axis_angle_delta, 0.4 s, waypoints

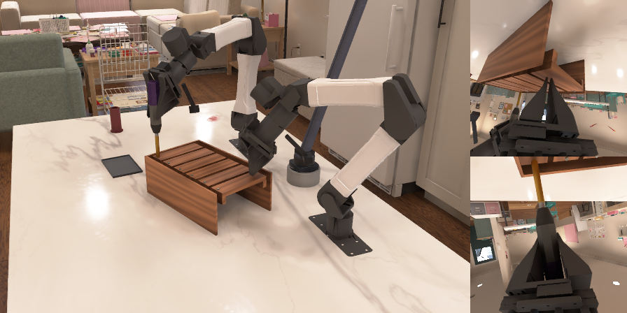R 426 -79 999, 74 44 -50, -51 86 0, 30. L 221 129 885, 56 -28 -78, 45 89 0, 5. Camera 699 1231 1443, -33 -86 -40, -93 36 0

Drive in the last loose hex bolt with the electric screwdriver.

right position: 0.0 0.0 0.0; rotation: 0.51 -0.86 0.02 0.2; gripper: 2.0
left position: 0.0 0.0 0.0; rotation: 0.48 0.79 -0.38 0.1
